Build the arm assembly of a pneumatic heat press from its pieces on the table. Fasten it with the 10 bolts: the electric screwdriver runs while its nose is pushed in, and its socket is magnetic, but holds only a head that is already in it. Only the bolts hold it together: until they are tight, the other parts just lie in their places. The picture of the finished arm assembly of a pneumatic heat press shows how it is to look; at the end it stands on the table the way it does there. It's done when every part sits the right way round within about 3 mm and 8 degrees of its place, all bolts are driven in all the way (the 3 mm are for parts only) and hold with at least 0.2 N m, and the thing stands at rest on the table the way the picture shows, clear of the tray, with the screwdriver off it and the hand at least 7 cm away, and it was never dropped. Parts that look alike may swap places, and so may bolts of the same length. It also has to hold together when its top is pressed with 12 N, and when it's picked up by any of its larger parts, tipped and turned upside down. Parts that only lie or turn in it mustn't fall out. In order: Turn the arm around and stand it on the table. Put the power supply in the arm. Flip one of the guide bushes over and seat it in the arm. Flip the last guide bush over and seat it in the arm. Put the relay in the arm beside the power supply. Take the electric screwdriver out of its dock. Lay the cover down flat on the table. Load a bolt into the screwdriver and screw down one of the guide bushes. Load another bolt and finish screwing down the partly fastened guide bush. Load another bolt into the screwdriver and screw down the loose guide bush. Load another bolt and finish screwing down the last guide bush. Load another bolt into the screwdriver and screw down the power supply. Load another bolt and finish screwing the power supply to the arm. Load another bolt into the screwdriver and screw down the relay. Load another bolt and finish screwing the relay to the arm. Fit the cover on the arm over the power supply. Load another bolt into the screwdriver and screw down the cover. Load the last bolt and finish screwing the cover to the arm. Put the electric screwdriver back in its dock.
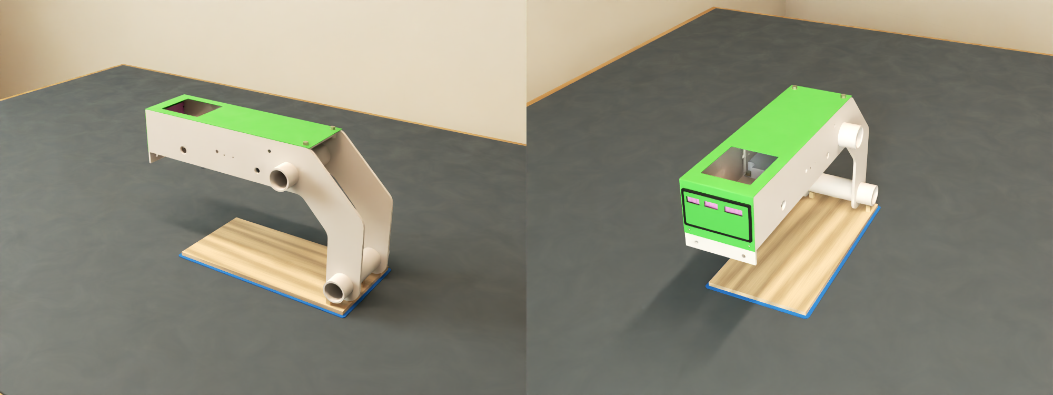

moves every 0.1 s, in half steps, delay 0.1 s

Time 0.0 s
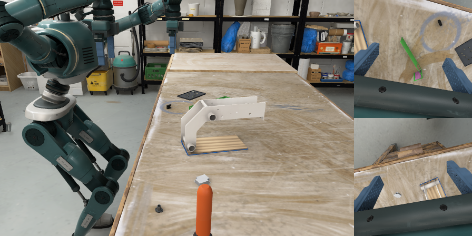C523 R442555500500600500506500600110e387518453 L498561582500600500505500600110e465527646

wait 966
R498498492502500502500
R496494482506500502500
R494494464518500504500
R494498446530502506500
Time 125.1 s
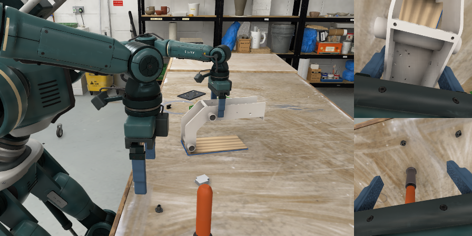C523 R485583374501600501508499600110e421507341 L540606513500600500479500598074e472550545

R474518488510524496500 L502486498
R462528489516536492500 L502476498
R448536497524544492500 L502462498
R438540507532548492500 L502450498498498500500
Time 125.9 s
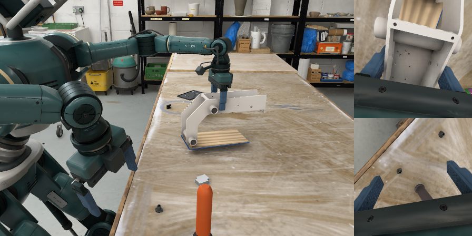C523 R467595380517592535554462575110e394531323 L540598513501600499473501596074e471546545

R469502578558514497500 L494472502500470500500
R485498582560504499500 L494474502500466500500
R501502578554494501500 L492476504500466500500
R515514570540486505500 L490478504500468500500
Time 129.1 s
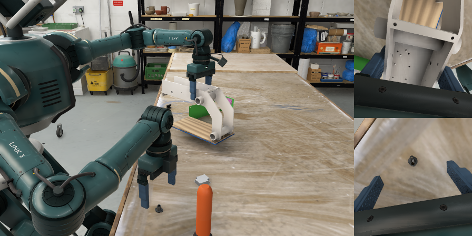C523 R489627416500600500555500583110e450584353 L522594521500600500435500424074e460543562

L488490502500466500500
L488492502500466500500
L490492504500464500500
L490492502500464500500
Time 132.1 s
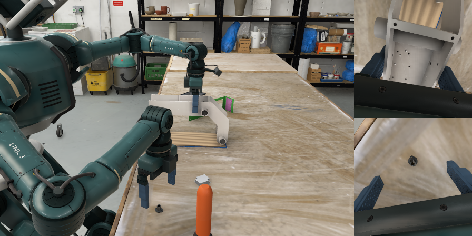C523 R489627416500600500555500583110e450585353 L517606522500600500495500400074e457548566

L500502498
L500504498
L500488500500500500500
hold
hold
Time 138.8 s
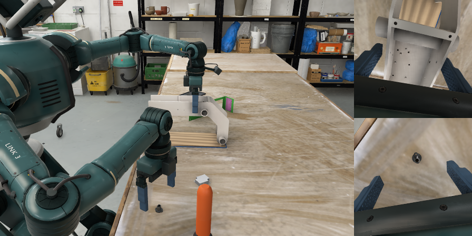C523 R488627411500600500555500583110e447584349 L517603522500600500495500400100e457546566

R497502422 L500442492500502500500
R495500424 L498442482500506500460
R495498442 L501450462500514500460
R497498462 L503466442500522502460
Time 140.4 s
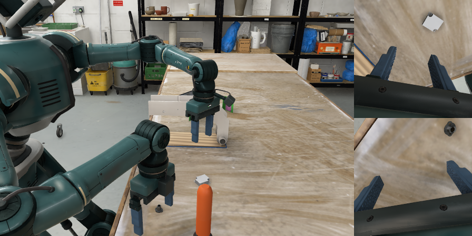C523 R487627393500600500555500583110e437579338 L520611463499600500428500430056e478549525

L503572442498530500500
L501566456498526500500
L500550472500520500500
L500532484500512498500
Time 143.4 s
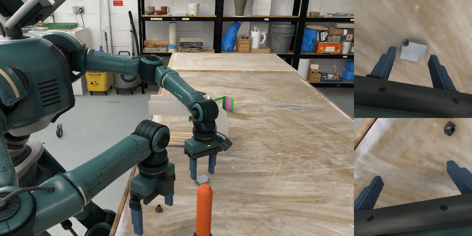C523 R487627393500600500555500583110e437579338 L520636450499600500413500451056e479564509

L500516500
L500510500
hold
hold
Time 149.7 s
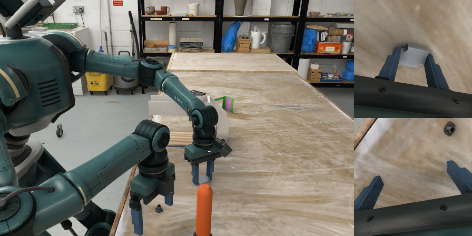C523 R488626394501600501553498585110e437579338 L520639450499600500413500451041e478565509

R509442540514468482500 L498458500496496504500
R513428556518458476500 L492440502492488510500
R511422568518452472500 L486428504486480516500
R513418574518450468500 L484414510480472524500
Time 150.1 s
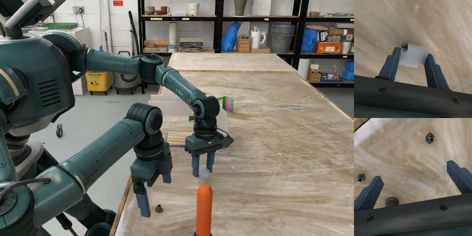C523 R489613404514598514529483594110e439576338 L519628450495600496416493446041e479560513

R513418576516452466500 L482408516476468530500
R513418578514454464500 L478408520476466534500
R511418582511454460500 L472408522477464538500
R511420584509454458500 L470406524479464542500
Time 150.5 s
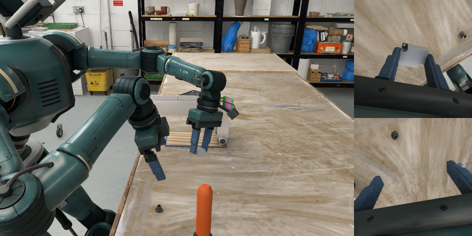C523 R492595420530590532489470595110e445573341 L515609453477594476436467431041e478557524

R511422586509456456500 L472404526481466542500
R511422586507458454500 L472402528483468544500
R509422586503460452500 L470402528485470546500
R511420584501464450500 L470404530487472548500e488484536
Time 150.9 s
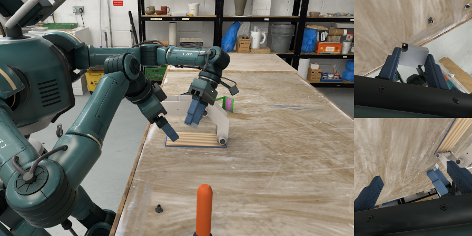C523 R494579438545575548450476583110e453571348 L508588459458579455469441425041e476554533

R509422582501466450500e539488543 L474406530487474548500
R509430574501470452500 L476414526489478544500e490492530
R509440564499476458500 L480426522493482540500
R507452546500484468500 L486442514494488530500
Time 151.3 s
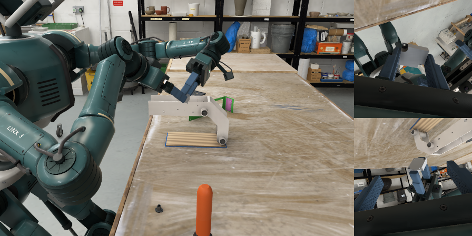C523 R497563455556557560427498569110e460567357 L503568464445558440504430429041e474552540

R502472528500490480500 L492466510496492520500
R502488514500494490500 L498482504498496510500
hold
R500500500 L498500500
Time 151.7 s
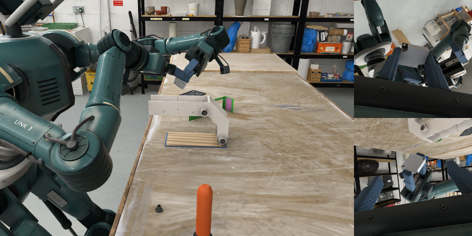C523 R497558460558550564423509563110e461566359 L502561466441549436517430431041e474552541

hold
hold
hold
hold
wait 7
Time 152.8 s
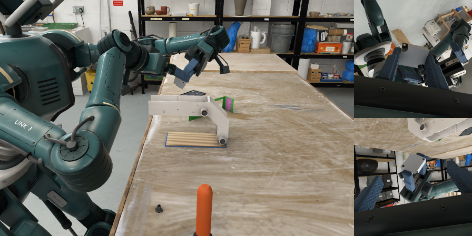C523 R497558460558550564423509563110e461566359 L502562466441549436516430431041e473552541

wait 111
R500502498500502502500 L500500502
R500510494500504506500 L502504508500504494500
R498522486502508514460 L502508518500508486500
R496544472502516528460 L502514534498514474500
R493562458501522540460 L503520550497520462500
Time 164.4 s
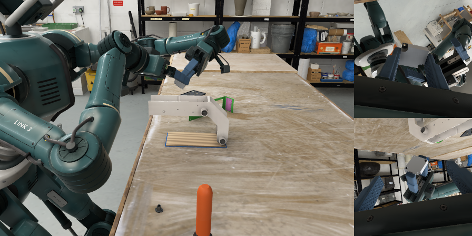C523 R497561458557554562426502567104e460567358 L502563469442553438509429430041e473551543

R491578448501530550460 L503522564499528452500
R491588440501538556460 L505522572501534448500
R489592438497542556460 L505524576501538448500
R489590438495544556460 L505524578503542448500
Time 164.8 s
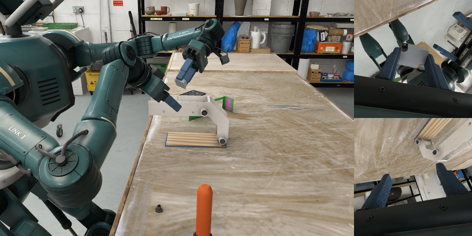C523 R495578447547573550448478582068e455572353 L503568483452572449469432433041e469550551

R489590438493548552463 L505524578505544450500e473482542
R487592434491552550500e482526488 L503524578507546452500
R485592436489552546500 L503524576511546456500e467484542
R487592438485552544500 L505528578513548458500
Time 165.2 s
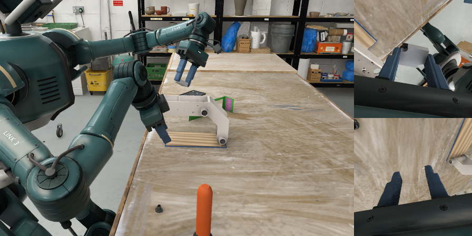C523 R492597433530590532490470595032e451577350 L503574500468588466428454448041e462548560

R487588440483554538500 L505526576513552462500
R485592444480556536500 L503534574516552464500
R487584450480552532500 L505538568520552466500
R491570462480544524500 L507544560520550470500
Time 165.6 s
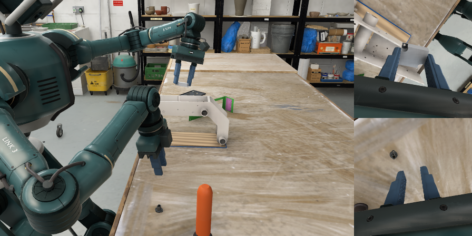C523 R490617421511599511536486592026e449581351 L505581516486598485404482476041e455548568

R496552476484532516500 L507552546518542478500
R498532488490520510500 L504560532514532484500
R500516494496510506500 L504566518510520490500
L502564508
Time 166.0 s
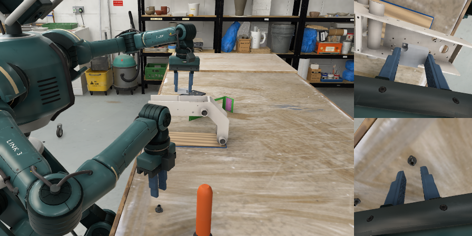C523 R489626416501600500555499583026e450584353 L506592526499600499400499503041e450552572

L500554504502502498500
L498542504
L498528502
L500516500
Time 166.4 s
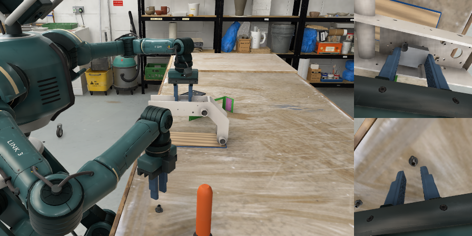C523 R489627416501600500556500583026e450584353 L506603527500600501400500505041e449555573

hold
hold
L500500500
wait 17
L500500502
L500502504
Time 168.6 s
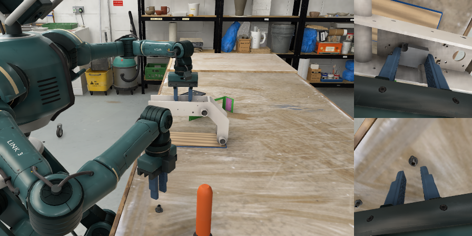C523 R489627416501600500555499583026e450584353 L507604527500600501400500505041e449555573

L500506506
L500508506
L500508506
L500508504
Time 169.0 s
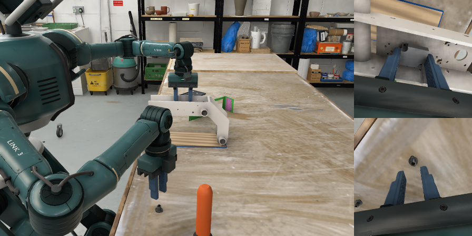C523 R489627416501600500555499583026e450584353 L507606528500600501400500505041e448556573

L498508502
L498508502
L500508500
L500508500
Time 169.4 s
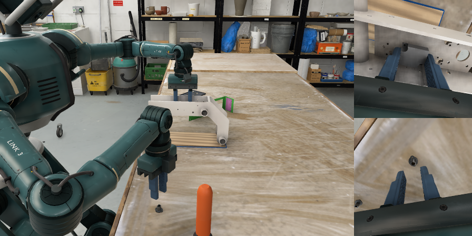C523 R489627416501600500555499583026e450584353 L506607528500600501400500505041e448556574

L500506500
L500504500
hold
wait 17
L500504500500500500514
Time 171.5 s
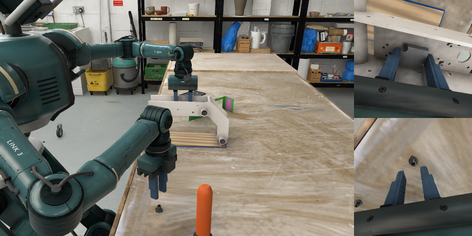C523 R489627416501600500555499583026e450584353 L506608528500600501400500505041e448556574

L500504500500500500508
hold
hold
hold
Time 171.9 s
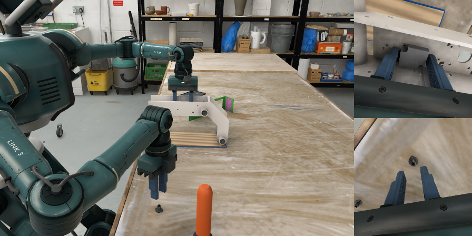C523 R489627416501600500555499583026e450584353 L506608528500600501400500505049e448557574

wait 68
L500498500
R500504500 L500494500
R500508500 L500488500
R500518500 L500478500
R500526502 L500466500
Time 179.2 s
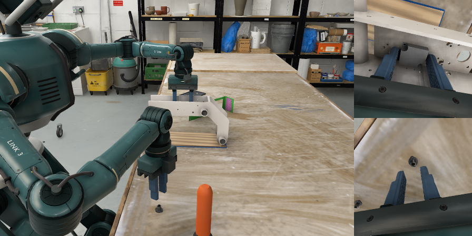C523 R489628416501600500555499583026e449584353 L506607528500600501400500505049e448556574

R500532502 L500458500
R498536502 L500454502
R498532500 L500458500e502480498
R500526500e494516502 L502462498
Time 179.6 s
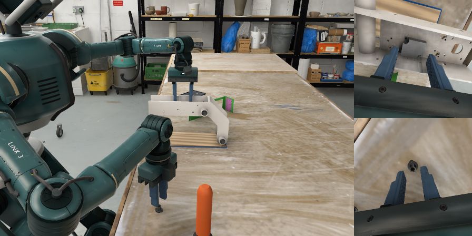C523 R488635416500600500555500583026e448586353 L506598528500600501400500505049e449553573

R502516500 L500472498e502486498
R500512502e502516500 L500484500
Le498488500
Re502510498
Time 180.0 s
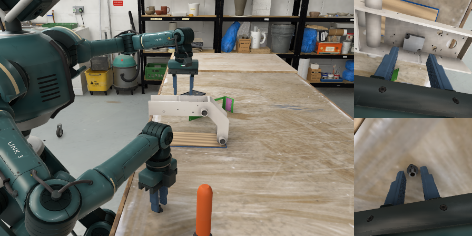C523 R489638417501600500555499583026e447588354 L506593528500600501400500505049e449552573

Le498490502
R498504500500500500474e502510498
Le498492502
R498502498e502506498
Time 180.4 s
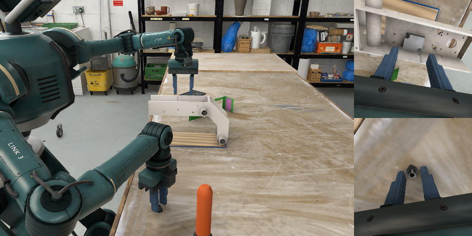C523 R489638417501600500555499583022e447588354 L506593528500600501400500505049e449552573

Le498494502
hold
hold
hold
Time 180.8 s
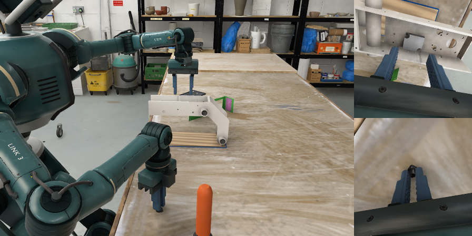C523 R489638416501600500555499583011e447588353 L507592528500600501400500505049e449551573

hold
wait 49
L500498498498500500500
R500494500 L500494490492500504500
R500484500 L500488482486500510481
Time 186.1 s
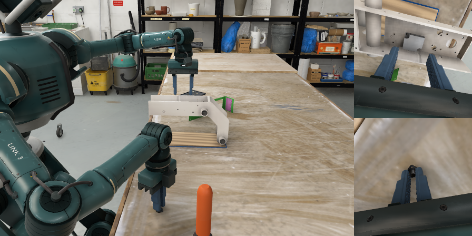C523 R489638416501600500555499583011e447587353 L506592528500600499400500505049e449551573

R500466504504500496500 L498480464474500518500
R502450510512498492500 L495472450462500524500
R506434524522496486500 L495460438452500531500
R513420540532494480500 L497452430446500535500
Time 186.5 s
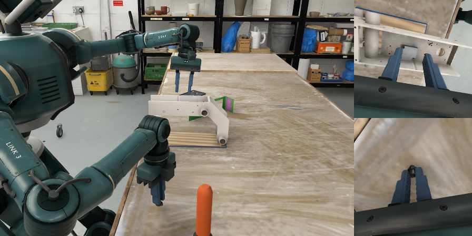C523 R489629418505600506554492584011e447585351 L506587519485596478401487507030e454552569

R515410556544490471500 L499448428442500537500
R515404568552490465500 L501448428442498537500
R517404576553490461500 L501448430442498537500
R519406582551492459500 L501446430444500537500
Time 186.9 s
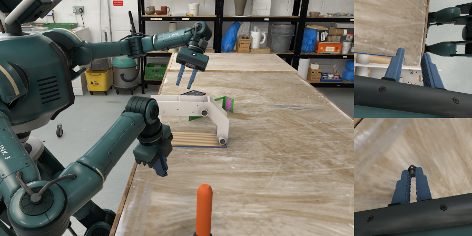C523 R492610431525589538543455578011e443584347 L506576504463572442408465516030e460555562

R519408584551492459500 L501446432444500537500
R515406584553492457500 L501444436444500535500
R513406582553492457500 L501448444448500533500
R511406582551494455500e493554538 L503454454456500529500
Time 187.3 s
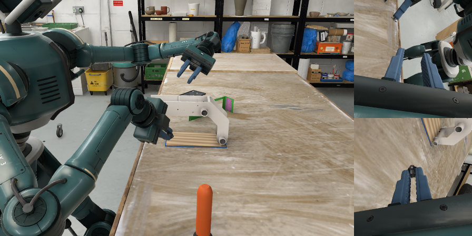C523 R496590448544558568520419556011e442590349 L506565490449533421419453533030e465562555

R513406580551496455500 L504468468470500520500
R513406576551498457500 L502480480480498512500
R511412566545498461500 L500490492
R507426556538500466500
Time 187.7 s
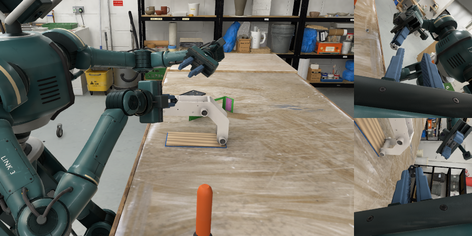C523 R498570464553514583490403523011e442601361 L506559483446509416425450543030e466566552

R505448540528500476500 L500500500500500500500
R502468526518500486500
R500486512508500494500
hold
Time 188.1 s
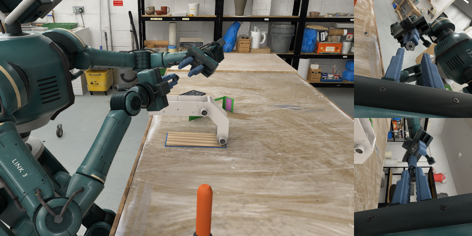C523 R499559472554491584475403506011e442606369 L506558483446509416425450543030e466566552

R500500500
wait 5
L500500498
L496500494
L492502490e498496506
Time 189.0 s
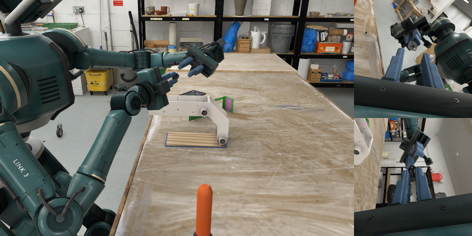C523 R499559472554491584475403506011e442606369 L506559483446509416425450543030e466566552

L488504484
L484504478500500502500
L484504472
L484504472
